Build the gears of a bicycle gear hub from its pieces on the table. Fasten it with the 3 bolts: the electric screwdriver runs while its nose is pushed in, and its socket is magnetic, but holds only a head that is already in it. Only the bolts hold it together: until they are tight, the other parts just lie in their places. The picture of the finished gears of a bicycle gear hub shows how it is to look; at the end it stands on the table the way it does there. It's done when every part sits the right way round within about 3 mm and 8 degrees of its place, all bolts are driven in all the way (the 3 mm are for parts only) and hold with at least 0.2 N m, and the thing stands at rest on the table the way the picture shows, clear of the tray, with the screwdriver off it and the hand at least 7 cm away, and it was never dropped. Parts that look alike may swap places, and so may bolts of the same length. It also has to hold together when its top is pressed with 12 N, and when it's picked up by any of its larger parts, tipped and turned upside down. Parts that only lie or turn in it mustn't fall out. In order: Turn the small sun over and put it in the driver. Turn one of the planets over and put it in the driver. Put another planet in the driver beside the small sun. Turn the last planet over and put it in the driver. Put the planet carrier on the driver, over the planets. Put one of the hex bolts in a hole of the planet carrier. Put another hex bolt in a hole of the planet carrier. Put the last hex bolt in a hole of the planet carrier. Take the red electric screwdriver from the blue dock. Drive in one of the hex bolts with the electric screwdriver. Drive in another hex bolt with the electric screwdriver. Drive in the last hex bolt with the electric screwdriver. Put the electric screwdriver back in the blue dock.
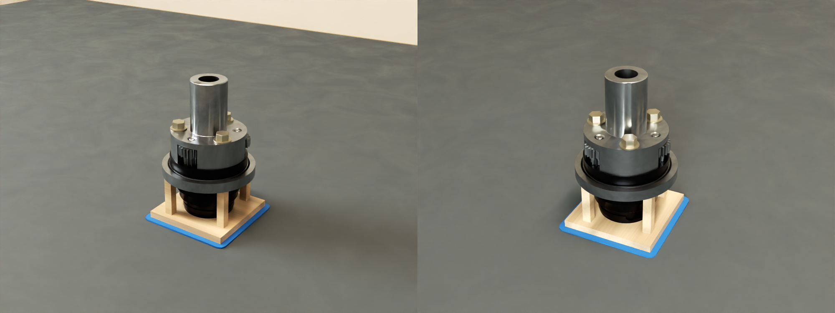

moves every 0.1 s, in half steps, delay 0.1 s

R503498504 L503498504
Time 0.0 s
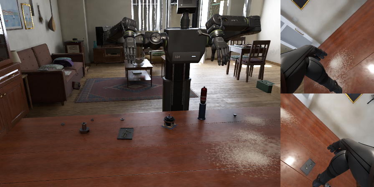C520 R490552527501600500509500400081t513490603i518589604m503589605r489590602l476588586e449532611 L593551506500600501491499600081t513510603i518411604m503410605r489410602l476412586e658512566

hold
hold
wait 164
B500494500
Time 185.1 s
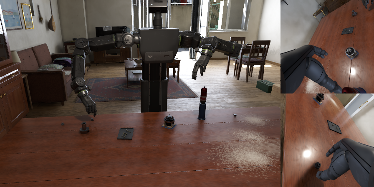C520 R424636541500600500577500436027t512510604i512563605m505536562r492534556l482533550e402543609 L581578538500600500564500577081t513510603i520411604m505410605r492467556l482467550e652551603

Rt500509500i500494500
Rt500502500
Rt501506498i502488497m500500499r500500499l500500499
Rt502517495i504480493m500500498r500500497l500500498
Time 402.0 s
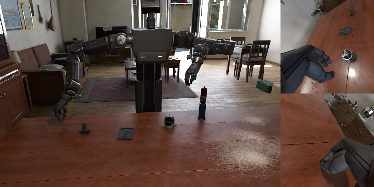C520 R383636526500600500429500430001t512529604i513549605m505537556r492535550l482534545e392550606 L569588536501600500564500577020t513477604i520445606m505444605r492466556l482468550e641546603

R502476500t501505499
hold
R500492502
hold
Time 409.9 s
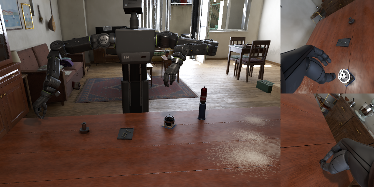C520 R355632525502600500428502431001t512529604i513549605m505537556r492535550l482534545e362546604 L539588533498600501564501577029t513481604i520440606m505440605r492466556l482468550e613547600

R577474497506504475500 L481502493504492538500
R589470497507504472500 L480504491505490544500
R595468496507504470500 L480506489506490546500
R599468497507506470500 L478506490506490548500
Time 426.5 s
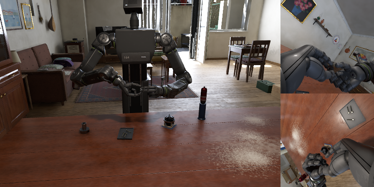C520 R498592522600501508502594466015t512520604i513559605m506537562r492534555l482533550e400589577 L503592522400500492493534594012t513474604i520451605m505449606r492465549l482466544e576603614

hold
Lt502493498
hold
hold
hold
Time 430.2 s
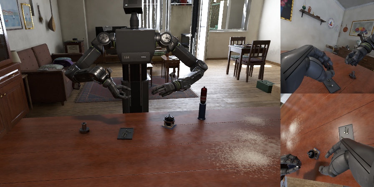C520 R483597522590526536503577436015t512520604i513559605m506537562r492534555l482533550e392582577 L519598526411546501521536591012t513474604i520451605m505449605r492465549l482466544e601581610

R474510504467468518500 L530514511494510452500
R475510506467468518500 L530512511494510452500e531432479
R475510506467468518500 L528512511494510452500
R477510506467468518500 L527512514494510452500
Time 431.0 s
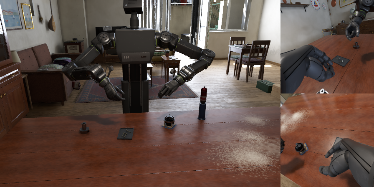C520 R474602523564559548519548415015t512520604i513559605m506537562r492534555l482533550e388577576 L530605530450586505549524584012t513474604i520451605m506449605r492465549l482466544e610562605

R479512506467468518500 L526516512494510452500m500503499
R479514506467468518500 L527516514494510452500
R477512506467468518500 L525514514492510453500
R477512506467468518500 L525514514494510454500
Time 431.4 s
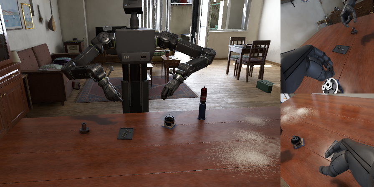C520 R470605524549574546531535411015t512520604i513559605m506537562r492534555l482533550e387576577 L535608532474596504558513580012t513474605i520451605m506449606r492465549l482466544e610560603

R477512506466468516500 L520512513493508459500
R477514506466468516500 L518510511496508466500
R477512508468470518500 L514508510496506476500t501494498
R479512510467468518500 L510504509497504484500
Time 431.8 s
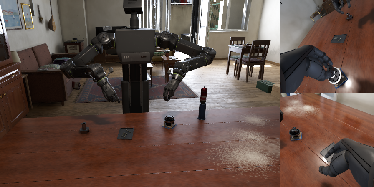C520 R466607524536585539542523412015t512520604i513559605m506537562r492534555l482533550e385574578 L538610534494600501563503577012t513474605i520451605m506449606r492465549l482466544e610560602

R479512510467468518500 L505502505499502492500
R479512510467468518500
R477514510467468518500 Lm500504498
R475514510467468518500
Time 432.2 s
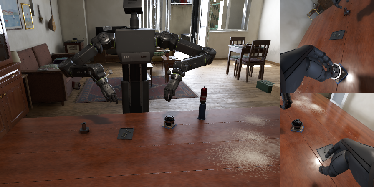C520 R462610525520594527556512418015t512520604i513559605m506537562r492534555l482533550e382573580 L540611534500600501565499576012t513474604i520451605m506449606r492465549l482466544e610560602

R473516511468468518500
R475514510468470516500 Lt501493498m499503499
R479512510472472515500
R483510509478478512500
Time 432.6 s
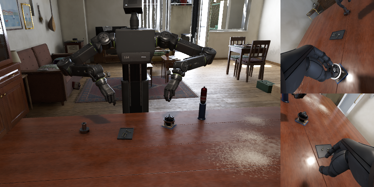C520 R458613526508599512569503428015t512520604i513559605m506537562r492534555l482533550e379571583 L540611534500600501565499576012t513474604i520451605m506449605r492465549l482466544e610560602

R489508506483484509500
R493506505489490506500
hold
hold
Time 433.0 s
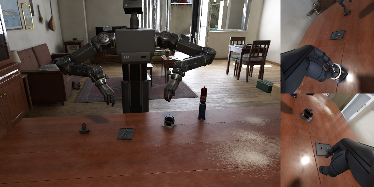C520 R456614527501600501576500435015t512520604i513559605m506537562r492534555l482533550e377570585 L540611534500600501565499576011t513474604i520451605m505449605r492465549l482466544e610560602

hold
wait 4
B500501500
B501506498
B502515494
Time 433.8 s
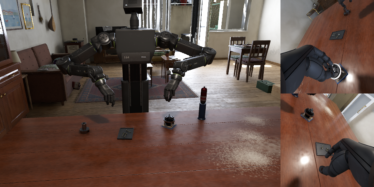C520 R455615527501600500577500436015t512520604i513559605m506537562r492534555l482533550e377570585 L540611534500600501565499576011t513474604i520451605m505449605r492465549l482466544e610560602

B503525491
B505534488
B506543485
B507550481
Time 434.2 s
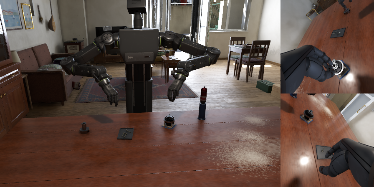C520 R462615527501600500575500434015t512520604i513559605m506537562r492534555l482533550e386570587 L547611533501600501566499575011t513474604i520451605m505449605r492465549l482466544e619560599

B508556479
B509560478
B510564477
B510567476
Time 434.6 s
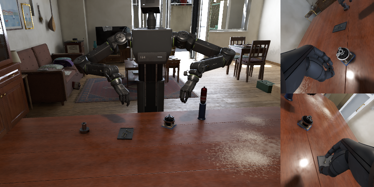C520 R479615527501600500571500429015t512520604i513559605m506537562r492534555l482533550e406570592 L564611528501600501571499571011t513474604i520451605m505449605r492465549l482466544e640560589

B510567475
B510566475
B510564477
B509561478
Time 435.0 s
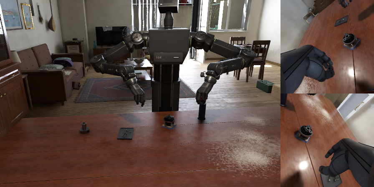C520 R501614526501600500565500424015t512520604i513559605m506537562r492534555l482533550e432570596 L585611520500600501576499565011t513474604i520451605m505449605r492465549l482466544e665560575

B508556480
B508550482
B507542484
B505534487
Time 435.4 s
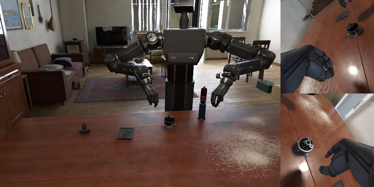C520 R519614523500600500561500420015t512520604i513559605m506537562r492534555l482533550e454570598 L603611512500600501580499560011t513474604i520451605m505449605r492465549l482466544e686560563

B503525491
B502516494
hold
hold
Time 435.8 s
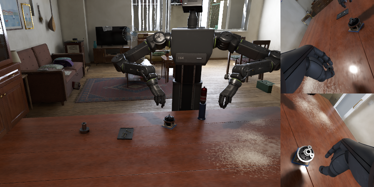C520 R527614522500600500558500419015t512520604i513559605m506537562r492534555l482533550e465570598 L611611508500600501582499558011t513474604i520451605m505449605r492465549l482466544e695560556

hold
hold
Lt500494498
hold
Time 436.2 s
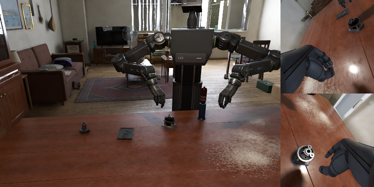C520 R526615522501600500558500419015t512520604i513559605m506537562r492534555l482533550e465570598 L610611508501600501582499558011t513474604i520451605m505449605r492465549l482466544e695560556

hold
hold
hold
hold
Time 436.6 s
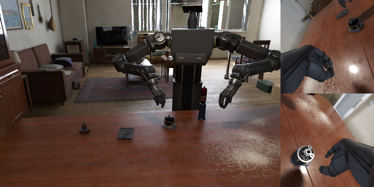C520 R526615522501600500558500419015t512520604i513559605m506537562r492534555l482533550e465570598 L610611508500600501582499558012t513474604i520451605m505449605r492465549l482466544e695560556

Lm500504498
hold
hold
Lm500503499
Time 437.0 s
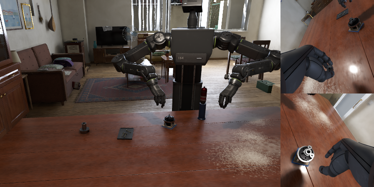C520 R526615522501600500558500419015t512520604i513559605m506537562r492534555l482533550e465570598 L610611508500600501582499558011t513474604i520451605m505449605r492465549l482466544e695560556

hold
hold
hold
Lt501493499
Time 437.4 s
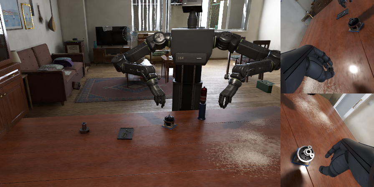C520 R526615522501600500558500419015t512520604i513559605m506537562r492534555l482533550e465570598 L610611508500600501582499558012t513474604i520451605m505449605r492465549l482466544e695560556

hold
hold
Lt501493498
hold
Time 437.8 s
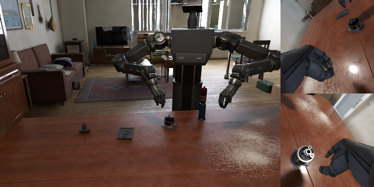C520 R526615522501600500558500419015t512520604i513559605m506537562r492534555l482533550e465570598 L610611508500600501582499558012t513474604i520451605m505449605r492465549l482466544e695560556

hold
hold
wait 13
R499500504500502500500 L494500503500502500500
R497502507500506500500 L483500505500506498500
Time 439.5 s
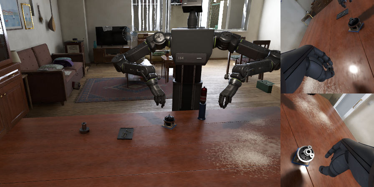C520 R526615522501600500558500419015t512520604i513559605m506537562r492534555l482533550e465570598 L610611508500600501582499558011t513474604i520451605m505449605r492465549l482466544e695560556

R494508513500512500500 L465502510499512496500
R490514522500520500500 L444504520501520494500
R485520529500530500500 L421508526501528492500
R482526536500536500500 L400510531502536489500
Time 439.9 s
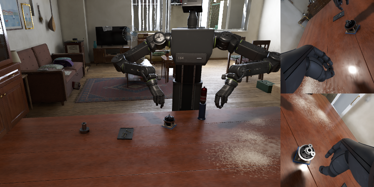C520 R525617525501600500550500413015t512520604i513559605m506537562r492534555l482533550e464570601 L602612510503600501587497550011t513474604i520451605m505449605r492465549l482466544e690563551

R480530540500542500500 L386512532502540488500
R479532544500544500500 L379512531502544486500
R477534544498546502500 L377514531502546486500
R475534545498546502500 L376516533502546488500
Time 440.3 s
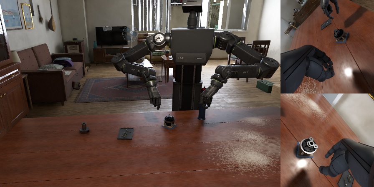C520 R522621530501600500531500405015t512520604i513559605m506537562r492534555l482533550e463570607 L586614514510599501595490531011t513474604i520451605m505449605r492465549l482466544e678568543

R477532542498546502500 L376518535502546488500
R477530544500546500500 L376518533500544488500e366508452
R479530542500546500500 L376516533500544488500
R480528540500542500500 L374514534500544488500
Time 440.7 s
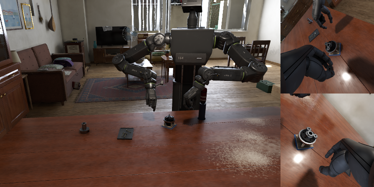C520 R518627537500600500505500400015t512520604i513559605m506537562r492534555l482533550e464572613 L566617519518598498598482506011t513474604i520451605m505449605r492465549l482466544e657571534

R484524535500534502500 L378516537500544488500e358488477
R489516528500526502500 L388520535500542488500e365476484
R493510519500516502500 L408522530500536490500
L431526522501528494500
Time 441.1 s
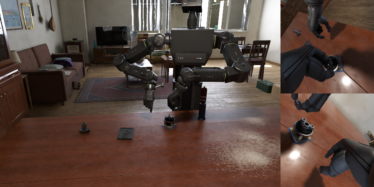C520 R515630542500600500486500401015t512520604i513559605m506537562r492534555l482533550e465574618 L547620525524597494595475482011t513474604i520451605m505449605r492465549l482466544e634570529

R501502506500504500500 L452528516501520496500
L473524511
L489518506
hold
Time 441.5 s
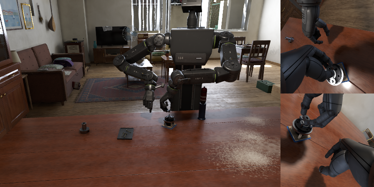C520 R514631543500600500484500401015t512520604i513559605m506537562r492534555l482533550e465574619 L539624527526596492592472471011t513474604i520451605m505449605r492465549l482466544e622569530

L500504502
hold
R502498502
L503498504
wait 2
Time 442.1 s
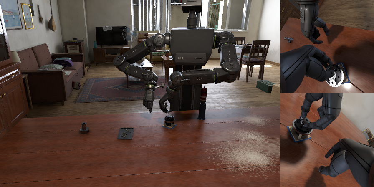C520 R515631543500600500484500401015t512520604i513559605m506537562r492534555l482533550e465574619 L538626527526596492592473471011t513474604i520451605m505449605r492465549l482466544e621570531

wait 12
Lt500493498
hold
hold
hold
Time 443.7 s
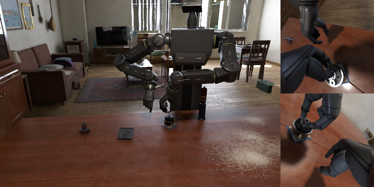C520 R515631543500600500484500401015t512520604i513559605m506537562r492534555l482533550e465574619 L539625527526596492592473471011t513474604i520451605m505449605r492465549l482466544e621570531

hold
hold
hold
hold
hold
hold
hold
hold
hold
hold
hold
hold
hold
Lt501493498
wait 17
L502500502498496502500
L504502501498494502500
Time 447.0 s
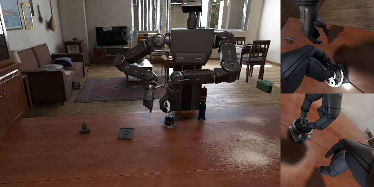C520 R515631543500600500484500401015t512520604i513559605m506537562r492534555l482533550e465574619 L539625527526596492592473471011t513474604i520451605m505449605r492465549l482466544e621570531

L505504503498492502500
hold
L502504502498496500500
L502504502
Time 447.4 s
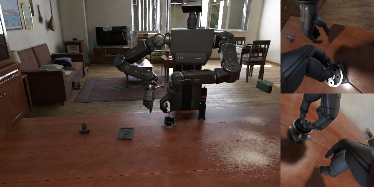C520 R515631543500600500484500401015t512520604i513559605m506537562r492534555l482533550e465574619 L539626527526596492593473475011t513474604i520451605m505449605r492465549l482466544e622571531

L502504502
L503504504
L502502502500500502500
hold
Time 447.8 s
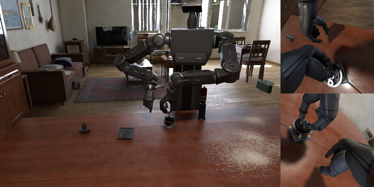C520 R515631543500600500484500401015t512520604i513559605m506537562r492534555l482533550e465574619 L539627527526596492593473476011t513474604i520451605m505449605r492465549l482466544e622571531

L504500499
L506500499500500502500
hold
L506498499501500506500
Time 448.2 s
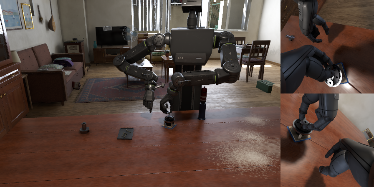C520 R515631543500600500484500401015t512520604i513559605m506537562r492534555l482533550e465574619 L539627527525597492593474476011t513474604i520451605m505449605r492465549l482466544e623571531

L506498501504500513500
L506498501505500517500
L504498501505500515500
hold
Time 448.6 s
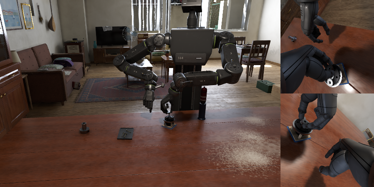C520 R515631543500600500484500401015t512520604i513559605m506537562r492534555l482533550e465574619 L539627527520598494595479475011t513474604i520451605m505449605r492465549l482466544e626573531

L502498502
hold
hold
hold
hold
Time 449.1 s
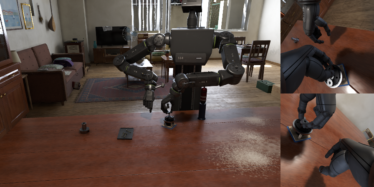C520 R515631543500600500484500401015t512520604i513559605m506537562r492534555l482533550e465574619 L539627527516599495595483475011t513474604i520451605m505449605r492465549l482466544e627573532

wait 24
L502500502500500502500t500494498
L504500501504500510500
L508502501505500519500i499503499e531512505
L510502500507500527500t501495499
L510502500507498529500
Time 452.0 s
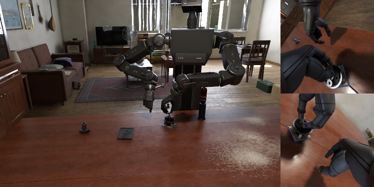C520 R515631543500600500484500401015t512520604i513559605m506537562r492534555l482533550e465574619 L540627527512599496596488475011t513474604i520451605m505449605r492465549l482466544e629574532

L508504501l500500501
L506504499504496511500
L502504502r500500501
L503506504500496502500
